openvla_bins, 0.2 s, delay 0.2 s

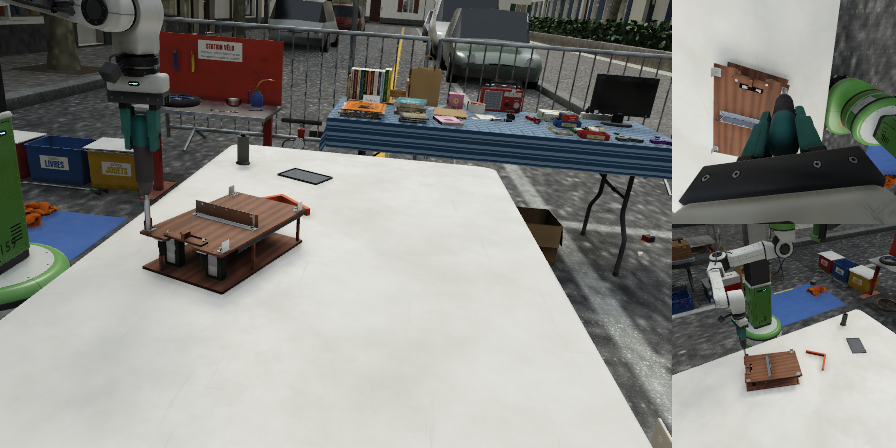R -351 -147 1003, -7 93 36, -100 -6 -4, 33. Base. Camera 1266, 7 -93 -36

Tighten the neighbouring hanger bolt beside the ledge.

128 127 128 128 128 128 0 128 128 128
